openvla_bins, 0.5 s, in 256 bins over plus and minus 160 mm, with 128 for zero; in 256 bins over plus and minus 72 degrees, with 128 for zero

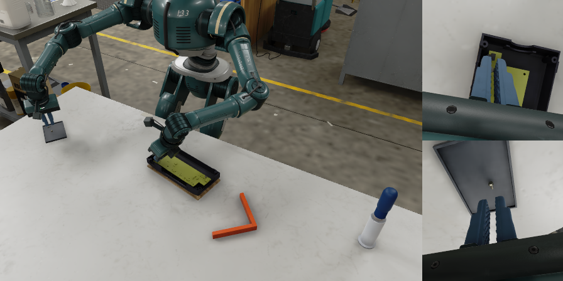R -628 -72 1349, -10 60 80, -90 28 -32, 9. L -177 55 1177, -38 47 79, 64 -48 60, 6. Base. Camera 854, 0 -77 -64

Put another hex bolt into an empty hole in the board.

126 134 133 128 128 128 22 128 128 128 128 128 128 0 128 128 128
